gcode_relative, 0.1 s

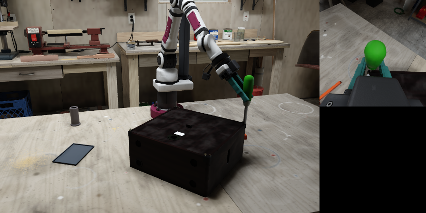R 487 152 241, 56 43 -71, 61 -80 -1, 29. Camera 1333 -389 553, -91 24 -34, 26 97 0

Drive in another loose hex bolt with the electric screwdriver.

G91 G1 X0.0 Y0.0 Z0.0 A0.0 B0.0 C0.0 S0.0
